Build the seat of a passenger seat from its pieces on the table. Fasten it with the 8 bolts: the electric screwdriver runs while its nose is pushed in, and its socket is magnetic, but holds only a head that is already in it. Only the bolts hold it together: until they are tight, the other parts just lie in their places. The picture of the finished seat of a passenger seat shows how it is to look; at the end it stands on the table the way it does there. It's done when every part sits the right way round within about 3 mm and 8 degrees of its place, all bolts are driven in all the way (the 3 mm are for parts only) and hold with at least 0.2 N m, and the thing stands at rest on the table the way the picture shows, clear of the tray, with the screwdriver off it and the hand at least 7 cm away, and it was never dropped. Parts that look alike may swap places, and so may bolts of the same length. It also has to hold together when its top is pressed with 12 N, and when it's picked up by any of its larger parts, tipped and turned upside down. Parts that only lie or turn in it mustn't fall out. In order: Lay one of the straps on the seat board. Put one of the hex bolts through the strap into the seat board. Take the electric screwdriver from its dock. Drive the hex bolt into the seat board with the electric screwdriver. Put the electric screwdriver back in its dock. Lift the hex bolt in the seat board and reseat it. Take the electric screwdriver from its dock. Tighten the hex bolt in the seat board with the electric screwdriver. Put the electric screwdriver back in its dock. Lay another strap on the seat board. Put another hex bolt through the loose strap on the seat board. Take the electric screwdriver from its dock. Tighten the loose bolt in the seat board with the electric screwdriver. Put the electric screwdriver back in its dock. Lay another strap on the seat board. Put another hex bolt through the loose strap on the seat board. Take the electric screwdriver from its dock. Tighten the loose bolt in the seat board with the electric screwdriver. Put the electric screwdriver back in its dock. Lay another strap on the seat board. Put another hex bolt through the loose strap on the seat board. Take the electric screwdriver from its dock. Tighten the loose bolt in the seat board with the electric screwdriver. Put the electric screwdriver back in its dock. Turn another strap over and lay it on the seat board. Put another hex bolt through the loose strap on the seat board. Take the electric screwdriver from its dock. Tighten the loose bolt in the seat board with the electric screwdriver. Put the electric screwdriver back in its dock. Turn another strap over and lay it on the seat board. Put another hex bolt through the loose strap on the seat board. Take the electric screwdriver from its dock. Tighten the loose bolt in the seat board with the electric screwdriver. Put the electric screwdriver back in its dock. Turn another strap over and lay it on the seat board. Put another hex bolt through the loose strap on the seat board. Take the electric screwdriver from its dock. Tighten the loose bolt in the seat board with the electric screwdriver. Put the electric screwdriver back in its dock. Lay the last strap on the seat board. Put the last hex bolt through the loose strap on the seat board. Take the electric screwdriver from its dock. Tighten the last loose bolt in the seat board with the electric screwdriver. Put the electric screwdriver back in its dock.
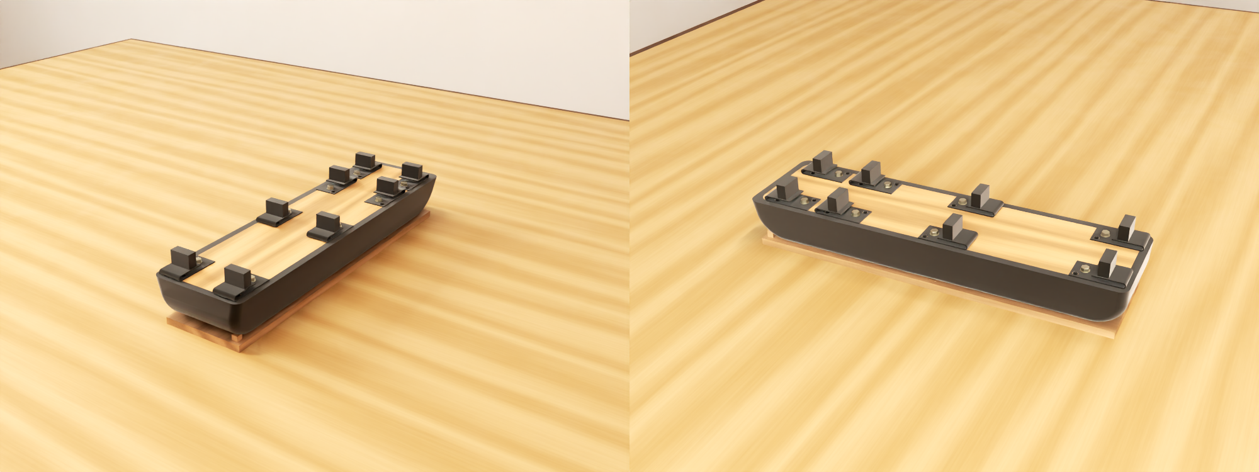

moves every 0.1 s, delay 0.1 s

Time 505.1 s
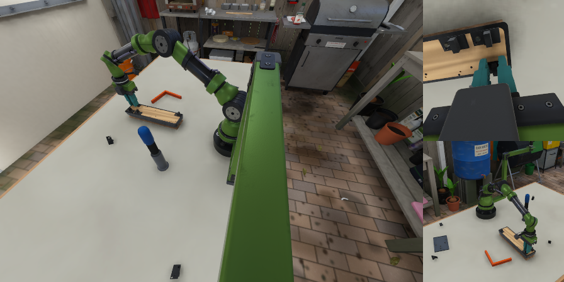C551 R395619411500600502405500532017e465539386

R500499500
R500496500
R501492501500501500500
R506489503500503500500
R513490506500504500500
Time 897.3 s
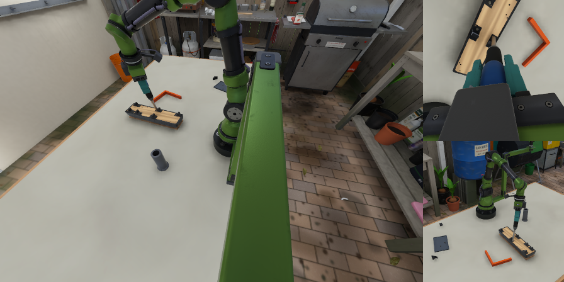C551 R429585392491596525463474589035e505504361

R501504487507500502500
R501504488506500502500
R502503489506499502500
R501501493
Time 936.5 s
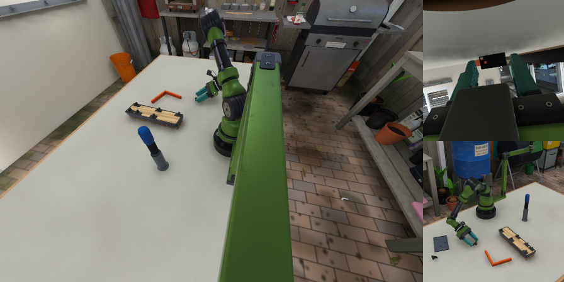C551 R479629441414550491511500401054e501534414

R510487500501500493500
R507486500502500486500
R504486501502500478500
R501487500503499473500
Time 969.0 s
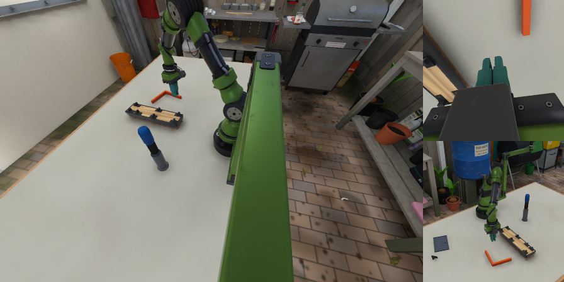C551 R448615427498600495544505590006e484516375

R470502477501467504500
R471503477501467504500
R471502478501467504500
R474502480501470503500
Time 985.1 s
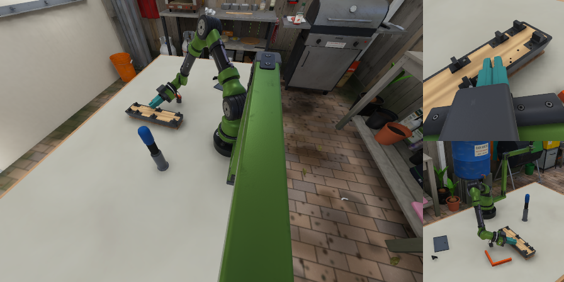C551 R419619406429535439435500576005e499537415

R503490497500501495500
R507489494501502489500
R512488492501504483500
R515488491501506478500
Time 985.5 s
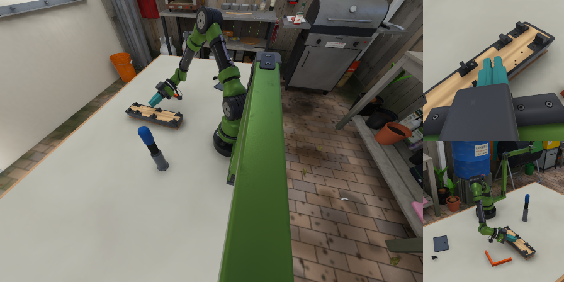C551 R421614404432543441437507577005e499531410

R516489489502508476500
R517490488503509475500
R517493488503510475500
R516495489503511476500
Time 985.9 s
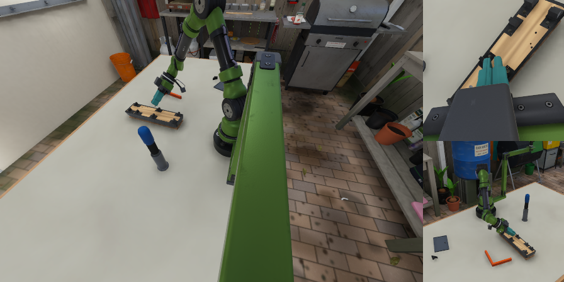C551 R429609399445567451453524585005e499516393

R516497490504512477500
R516499490505513477500
R516501489506513478500
R517502489507514479500
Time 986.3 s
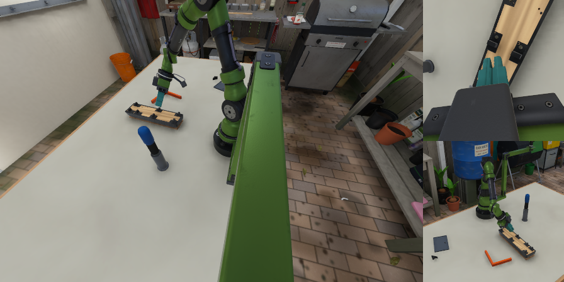C551 R436608394464586464480530593005e501509378

R517505489508515479500
R516507489508515480500
R516509489509516481500
R517509490511516482500
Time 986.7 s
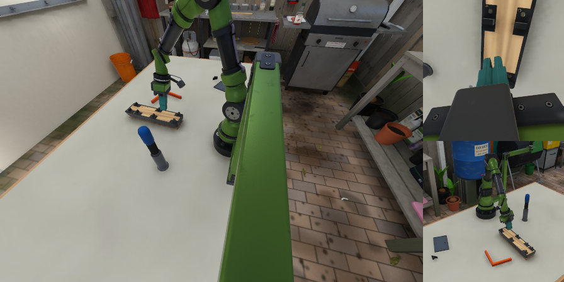C551 R443611390486597481509520598005e502506368

R516509492510515484500
R513509492509512487500
R508508494506508491500
R504507497503504496500
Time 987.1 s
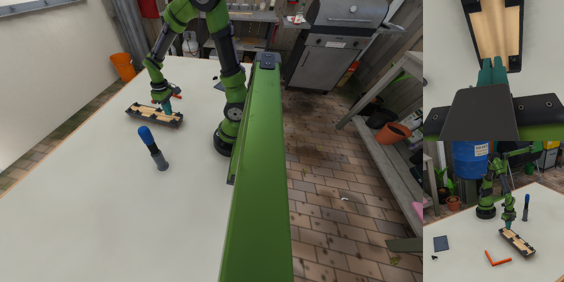C551 R449615386505600497530502595005e499506363

R501504499501502498500
R500502500
hold
hold
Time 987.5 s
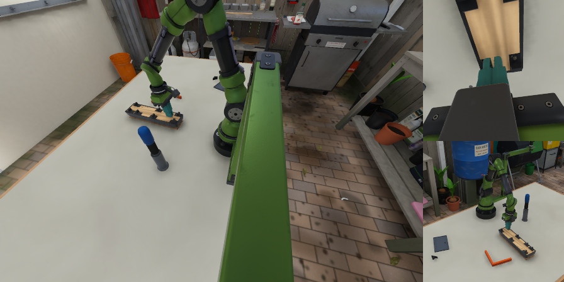C551 R449616385508600498533499594005e497507363

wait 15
R500501498
R499503496
R498506495
R497507494
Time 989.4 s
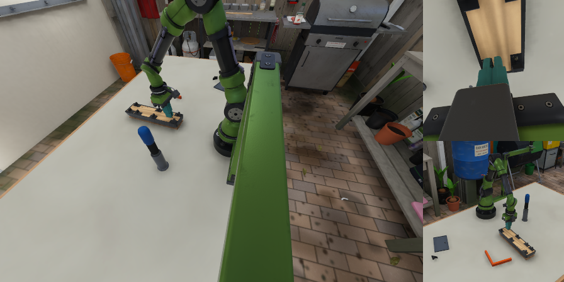C551 R449617385508600498533499595005e497507363

R498507495
R500505497
R500504499
R500503499
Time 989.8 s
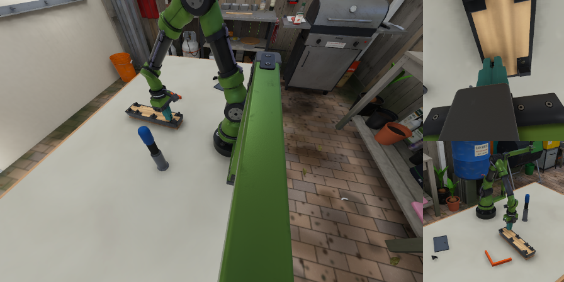C551 R448620383508600498533499595005e495508363

hold
hold
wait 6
R501500500
R501499500
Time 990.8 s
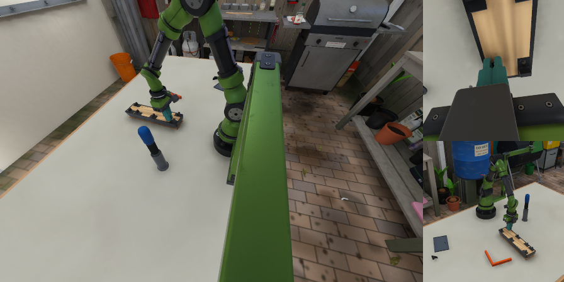C551 R448620383508600498533499595005e494508363

R500498499
hold
R499499498
R499500498
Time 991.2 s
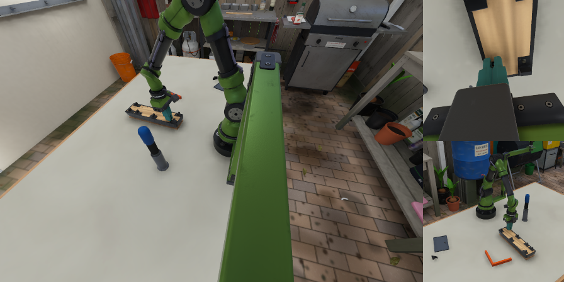C551 R448619382508600498533499595005e495507363

R500501498
hold
R500502500
R499502501
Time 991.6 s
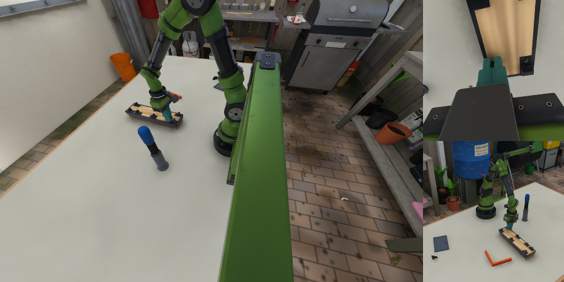C551 R448620382508600498533499595005e495507362

hold
hold
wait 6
R500502500
R500503500
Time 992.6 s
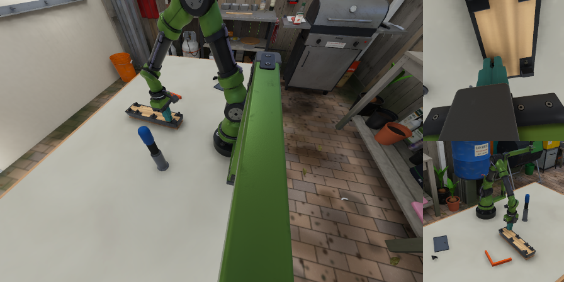C551 R448620382508600498533499595005e494508363

R500503500
R500503500
hold
hold
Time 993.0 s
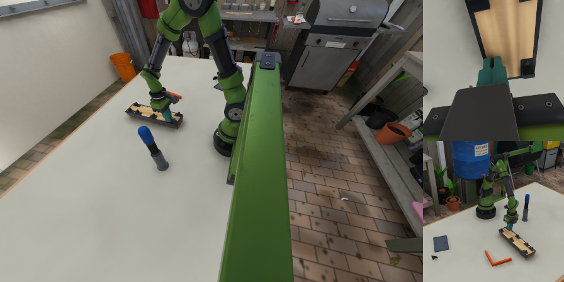C551 R448621382508600498533499594005e494508363

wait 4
R500502500500500501514
R500502500500500501508
hold
hold
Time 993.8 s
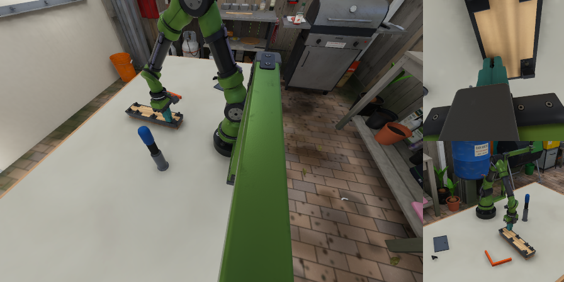C551 R448621382507600498533500594005e494508363

R500501500
hold
hold
R500497500
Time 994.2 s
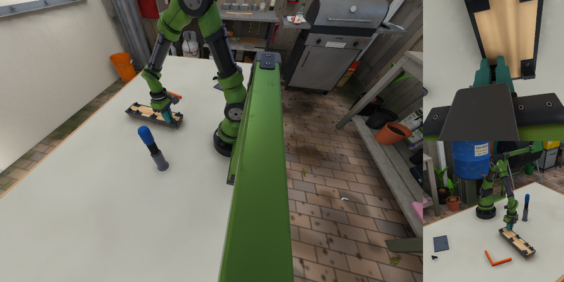C551 R448621382507600498533500594013e494508363

R500494501
R497488501
R494484501501500501500
R493484501501500502500
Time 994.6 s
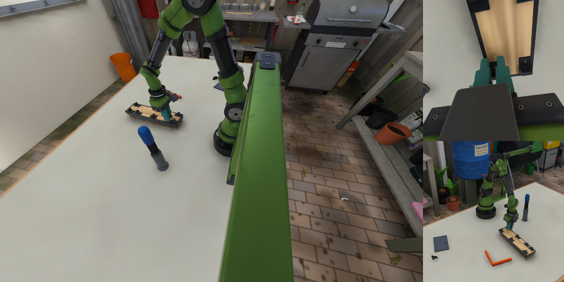C551 R447617382507600498533499594013e496507362

R495488502
R497493501
hold
hold
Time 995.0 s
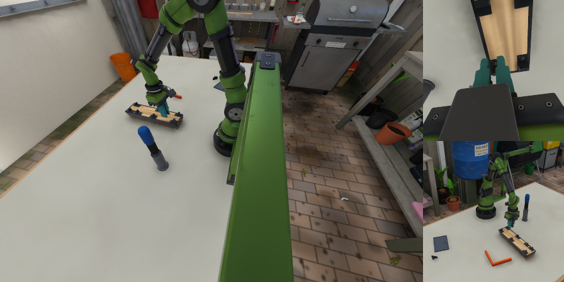C551 R445613383505600499533499594013e498506362

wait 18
R500500500500500500540
R501498499500499501540
R502496495500498501540
R505492489500495501540
R509487483499492501537
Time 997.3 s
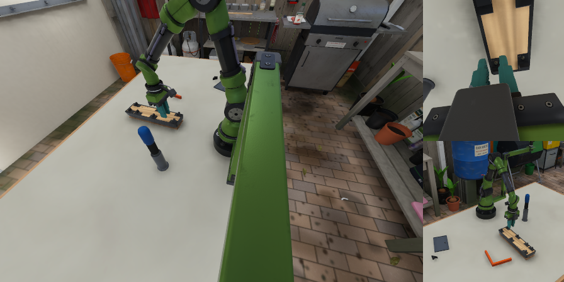C551 R446613382505600499531500595027e499506361

R513481475499489501500
R517476467500487502500
R519474462500484502500
R520476460499483502500
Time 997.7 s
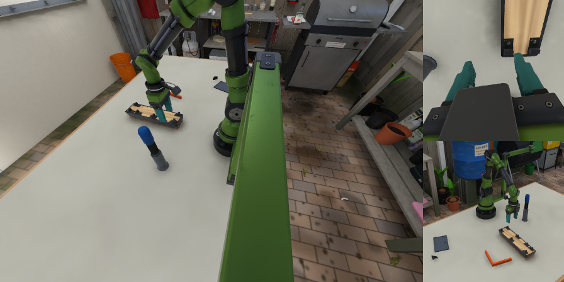C551 R451605371502600499516501599064e512502357

R521477459499483502500
R521476458500483502500
R521476457500482502500
R521478456500482502500
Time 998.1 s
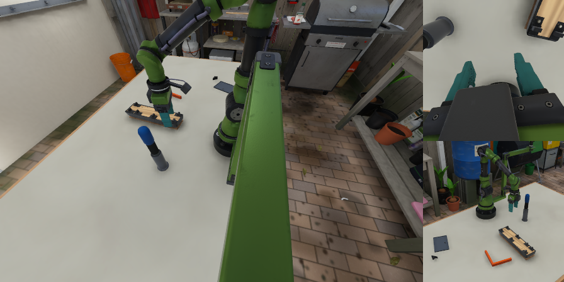C551 R460594353499600499490501600064e530502354

R515482459500484502500
R507488463499486502500
R497497469499490501500
R486506477500494500500
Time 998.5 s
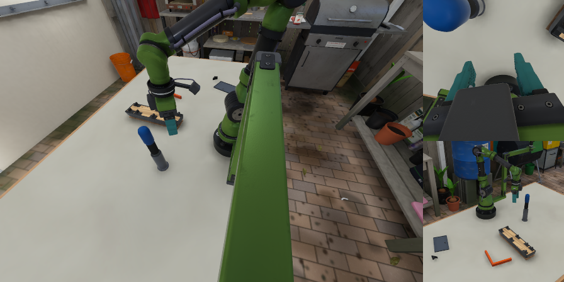C551 R466586336495600499467499594064e540503355

R479511484
R476513488
R476511489
R476509489
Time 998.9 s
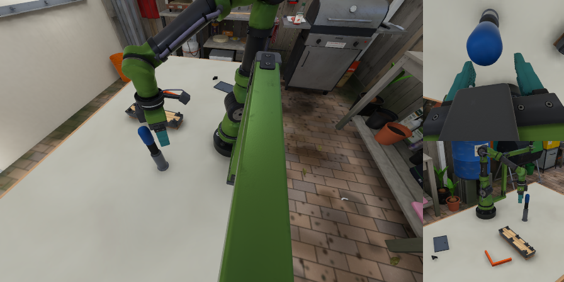C551 R457591327495600499462499592064e524501353

R480506491
R486503493
R492501496
hold
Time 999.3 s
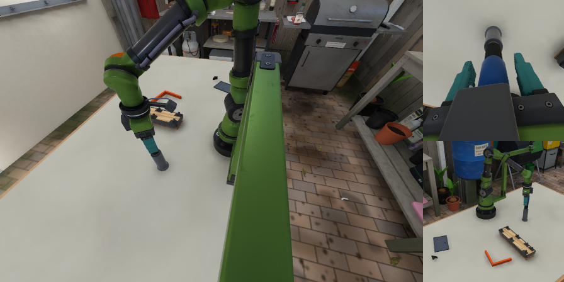C551 R449593323495600499462500592064e516502352

R499500500
R499500500500500500460
R500500500500500500460
R500500500500500500460
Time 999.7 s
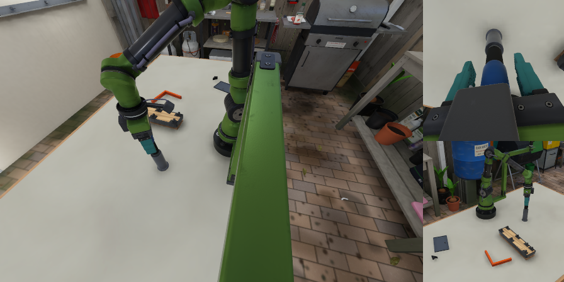C551 R449593323495600499462500592064e516502352

R500500500500500500460
R500500500500500500460
R500500500500500500465
hold
hold
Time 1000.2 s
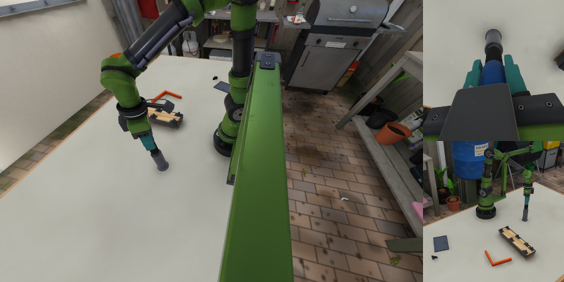C551 R448593323495600499462499592035e516502352

R501500499499500500500
hold
hold
R500500499
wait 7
R500499499
R500495499
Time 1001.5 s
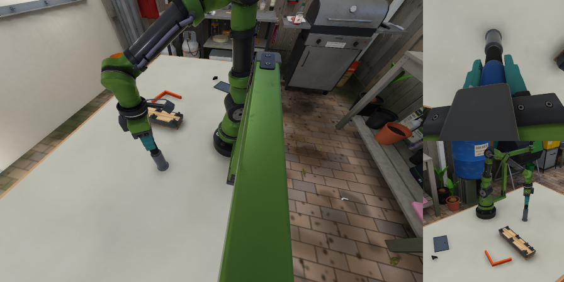C551 R449593324495600499462499592035e516502352

R500488499
R500478500
R499470501
R499466501
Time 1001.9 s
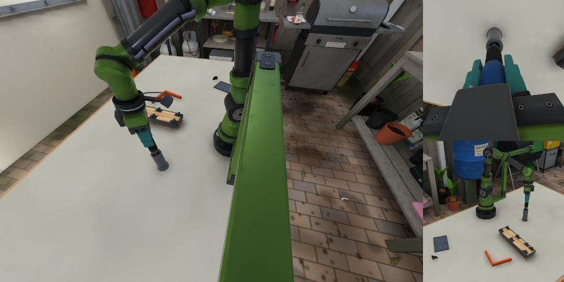C551 R449586323495600498462500592035e518502352

R500465500
R499464500
R499465501
R499473509
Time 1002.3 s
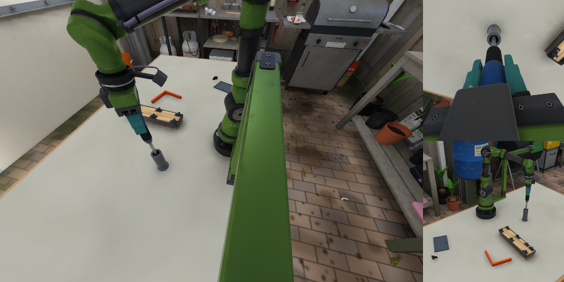C551 R448571324495600498462500592035e522501353

R499482519
R499492530
R499498540
R500504548
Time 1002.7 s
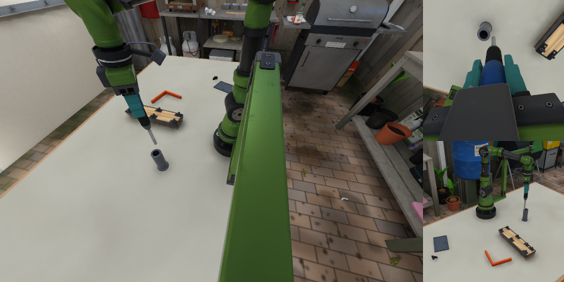C551 R448565334495600498462500592035e526501353

R502508552
R504511552501500500500
R504512551
R505511550
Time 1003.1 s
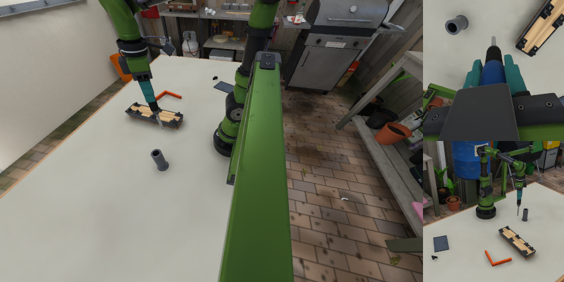C551 R449569356495600498462500592035e529502354

R506510548
R505511539
R504512528
R502511515
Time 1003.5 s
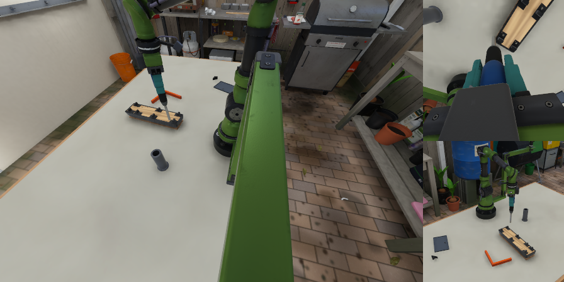C551 R452574375495600498462500592035e528501355

R501508506
R501504501
R500501500
hold
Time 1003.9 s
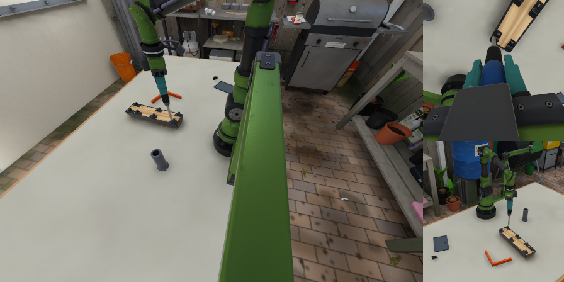C551 R452578377495600499462499592035e527501355

hold
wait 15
R497500504
R495501507
R496503508
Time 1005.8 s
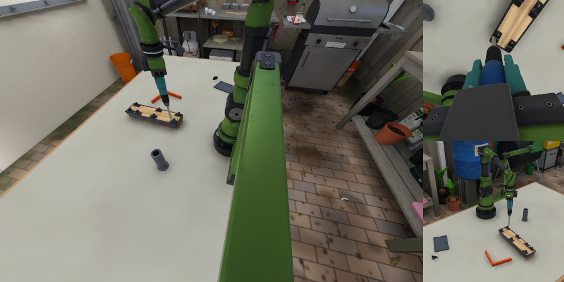C551 R452578378495600499462499592035e526501355

R497504507
R498504504
R500504502
R501504501
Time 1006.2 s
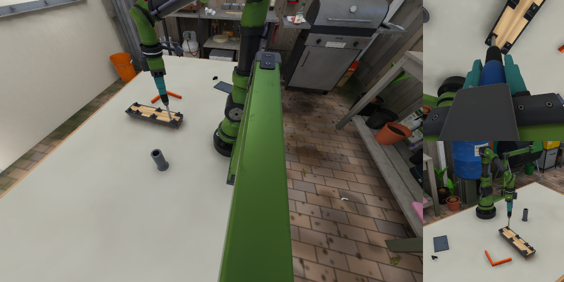C551 R450579381495600499462499592035e524501356

R500503501
hold
hold
hold
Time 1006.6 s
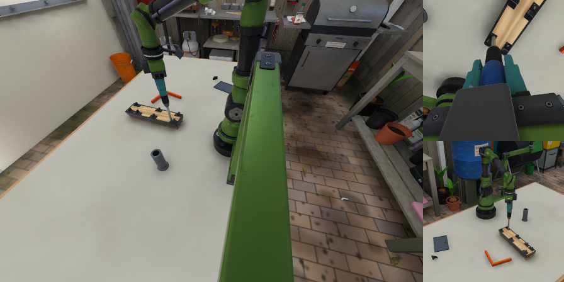C551 R450581381495600499462499592035e523501356

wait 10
R500500499
hold
R499501499
R499502499
hold
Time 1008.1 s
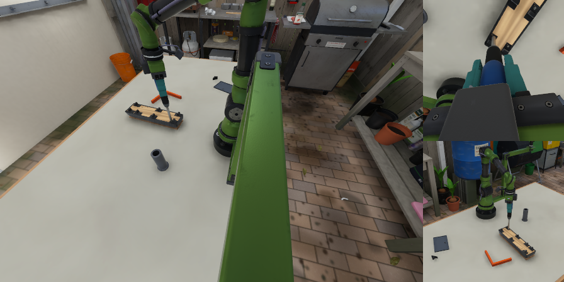C551 R450582381495600499462499592035e523501356

hold
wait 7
R501498500
hold
R501499500
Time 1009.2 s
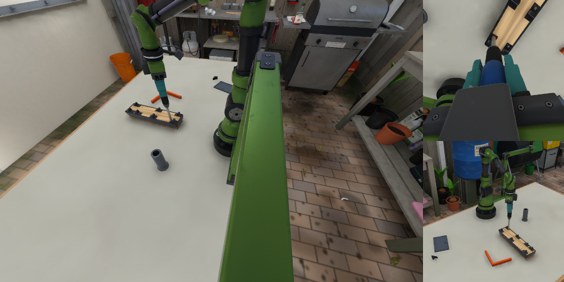C551 R450582380495600499462499592035e523501356

R501500500
R500501501
hold
hold
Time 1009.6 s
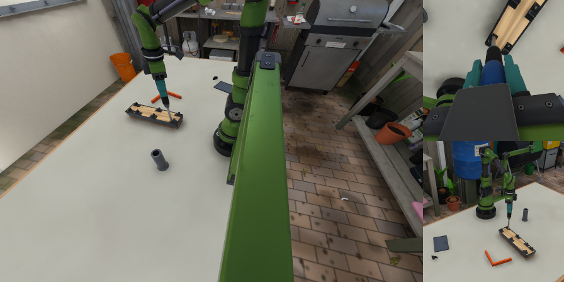C551 R451582381495600499462499592035e523501356

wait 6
R500502500
R500503500
R500504500
R500504500
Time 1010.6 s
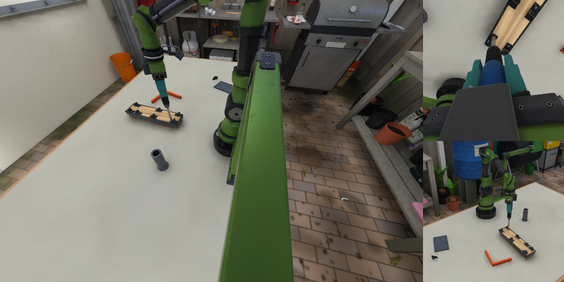C551 R451582381495600499462500592035e523501356

R500504500
R500504500
R500504500
hold
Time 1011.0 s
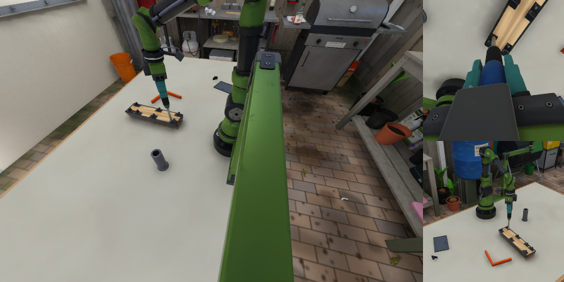C551 R450583381495600499462499592035e523501356

hold
hold
R500504500
hold
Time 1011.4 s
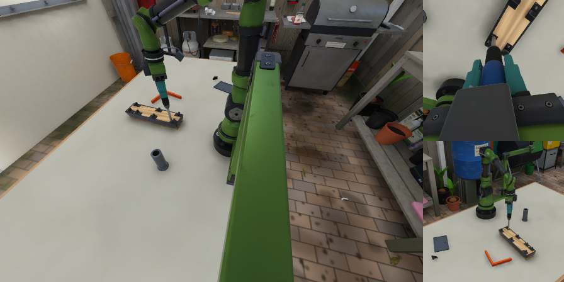C551 R450583381495600499462500592035e522501356

hold
hold
hold
R500504500
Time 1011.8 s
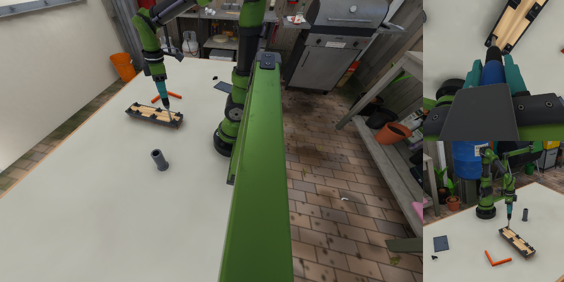C551 R450583381495600499462500592035e522501356

hold
hold
hold
hold
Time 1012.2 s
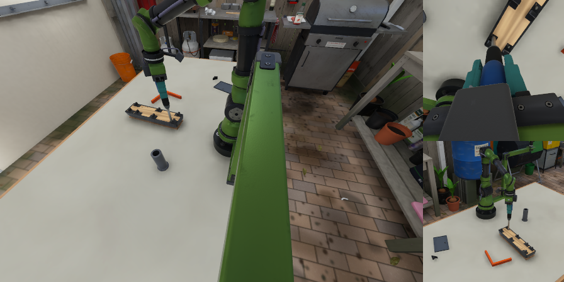C551 R450584381495600499462500592035e522501356

R501504500
hold
R500503500
hold
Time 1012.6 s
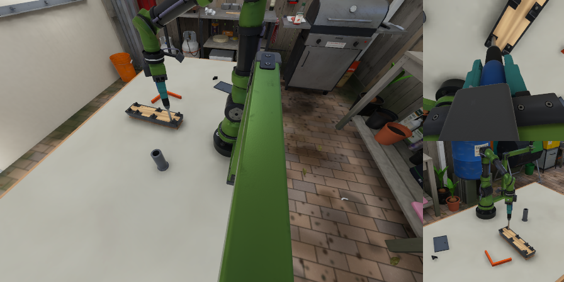C551 R450584381495600499462499592035e522501356

R500504500
R500504500
hold
hold
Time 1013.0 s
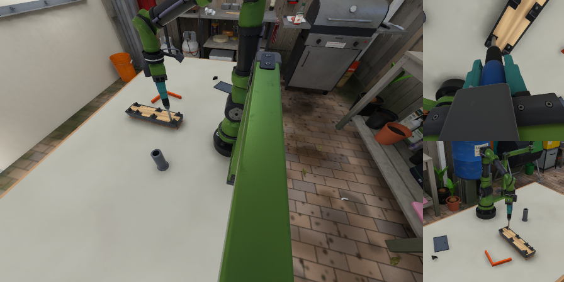C551 R450584381495600499462500592035e522501356

hold
hold
R500504500
hold
